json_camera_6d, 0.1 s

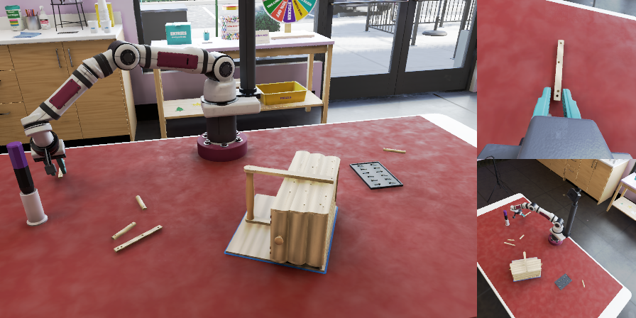R -547 36 1179, -17 50 85, 94 -17 29, 19. Camera 570, -2 -89 -45
{"arm": {"position": [-0.547, 0.036, 1.179], "rotation": [-0.284, -0.852, 0.440, 0.943, -0.165, 0.289], "gripper": 0.019}}

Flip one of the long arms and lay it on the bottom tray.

{"arm": {"position": [-0.544, 0.040, 1.183], "rotation": [-0.284, -0.852, 0.440, 0.943, -0.165, 0.289], "gripper": 0.019}}
